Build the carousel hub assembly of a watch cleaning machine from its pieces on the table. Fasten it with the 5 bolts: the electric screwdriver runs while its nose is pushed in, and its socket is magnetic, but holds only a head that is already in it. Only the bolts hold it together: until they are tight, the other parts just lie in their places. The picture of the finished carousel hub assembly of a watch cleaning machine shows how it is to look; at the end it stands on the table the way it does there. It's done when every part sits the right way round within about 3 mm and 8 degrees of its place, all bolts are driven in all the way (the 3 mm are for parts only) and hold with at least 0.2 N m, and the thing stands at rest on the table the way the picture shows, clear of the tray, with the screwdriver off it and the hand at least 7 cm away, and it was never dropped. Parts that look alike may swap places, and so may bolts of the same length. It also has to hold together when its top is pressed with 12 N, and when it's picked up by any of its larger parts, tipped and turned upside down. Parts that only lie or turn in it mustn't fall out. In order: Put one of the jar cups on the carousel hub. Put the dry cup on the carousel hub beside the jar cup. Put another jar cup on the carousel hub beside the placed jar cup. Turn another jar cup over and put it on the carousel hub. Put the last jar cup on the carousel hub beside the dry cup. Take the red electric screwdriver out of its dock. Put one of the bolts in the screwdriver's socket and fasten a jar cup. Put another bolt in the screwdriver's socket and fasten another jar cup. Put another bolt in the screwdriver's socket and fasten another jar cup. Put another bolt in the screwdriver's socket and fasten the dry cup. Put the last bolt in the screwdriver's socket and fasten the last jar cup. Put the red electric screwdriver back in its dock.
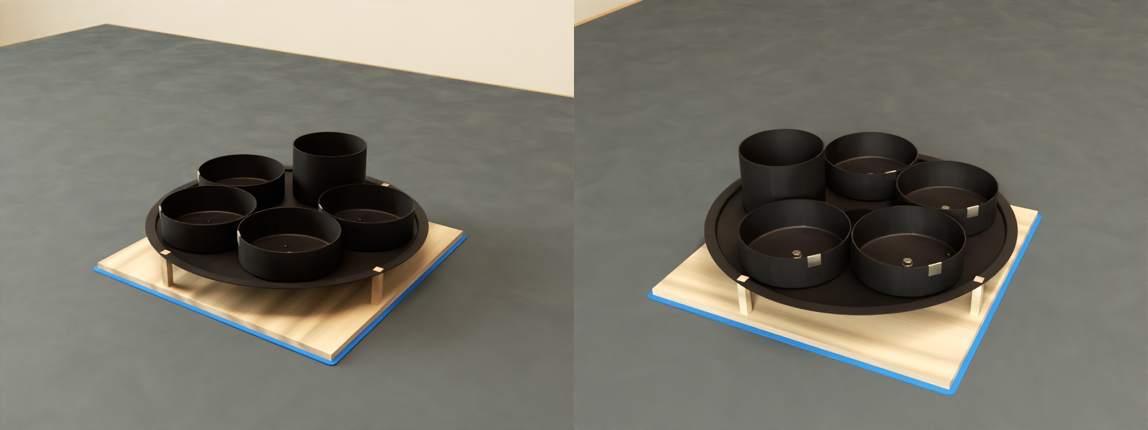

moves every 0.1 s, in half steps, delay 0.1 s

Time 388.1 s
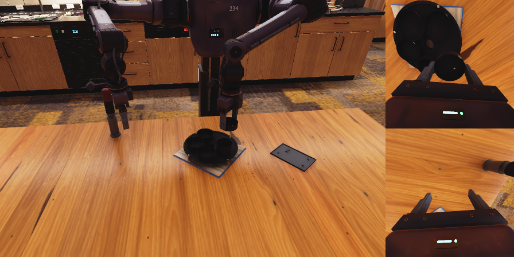C534 R436624447500600500464500593092e409537513 L535638461500600499567500574072e597531478

L494538501498506502500
L500524502
L503512504500500500500
hold
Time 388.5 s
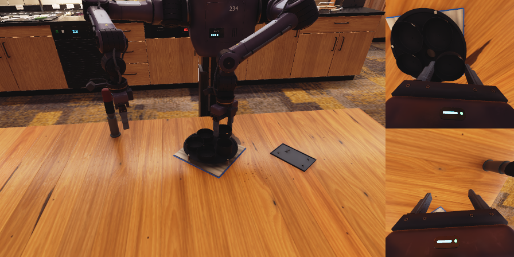C534 R437624447500600500464500593092e409537513 L531646460500600499573501568072e592536476

hold
hold
hold
hold
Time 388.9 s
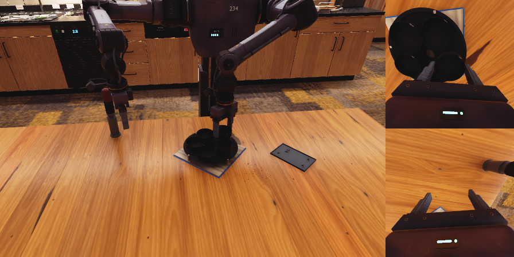C534 R436624447500600500464500593092e409537513 L531647461500600499573500568072e592536476

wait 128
L502500502
L502504502
L503514504
L503522504
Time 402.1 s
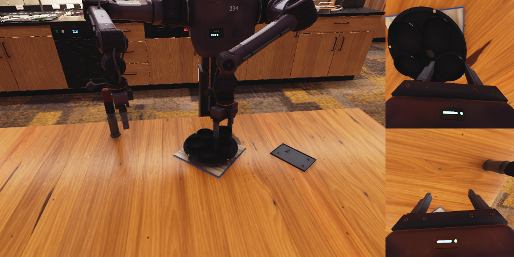C534 R436624447500600500464500593092e409537513 L531648461500600499573500568072e592537476

L503524504
L501524504500500502500
L501518504
L501512504
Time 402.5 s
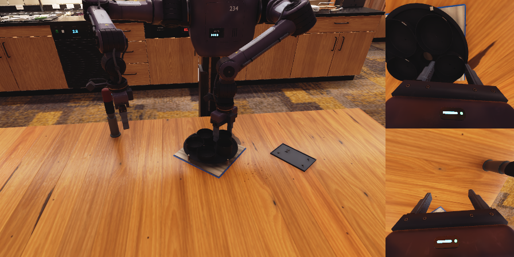C534 R436624447500600500464500593092e409537513 L531654461500600500573501568072e591540476

L500508502
L500508502
hold
L502510502
